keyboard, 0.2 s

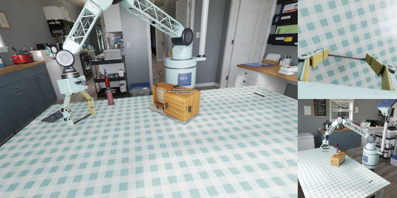R -412 403 713, 9 99 -14, -35 -10 -93, 154. Base. Camera 430, -2 39 92, 100 6 0

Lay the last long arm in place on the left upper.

> a2 r11 w1 k7 e7 l8 x11
